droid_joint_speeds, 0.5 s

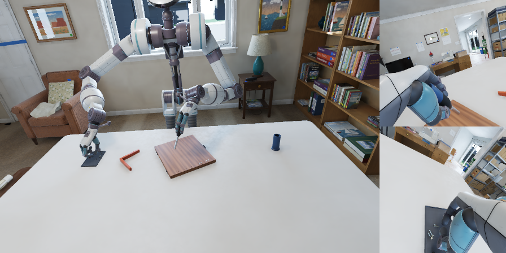R joints 5 64 -27 107 16 -55 75, 531 -499 23, 4 0 -100, 88 -46 4, 0, tips 24 44 133, 27 72 136, 9 55 93. L joints 7 28 -27 129 0 -54 46, 544 61 180, 37 -33 -87, -92 2 -40, 21, tips 22 -36 153, 34 -79 154, 9 -76 154. Torso joints 564. Base. Camera 1546 199 760, -87 -7 -49, -4 100 -9

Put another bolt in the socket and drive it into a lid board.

[-0.05, 0.08, -0.04, -0.08, -0.05, 0.55, -0.21, 1.00, 0.000, 0.000, 0.000, 0.000, 0.000, 0.000, 0.000, 0.000, 0.000, 0.00, 0.00, 0.00, 0.00, 0.00, 0.00, 0.00, 0.95, 0.000, 0.000, 0.000, 0.000, 0.000, 0.000, 0.000, 0.000, 0.000, 0.000, 0.000, 0.000, 0.000]
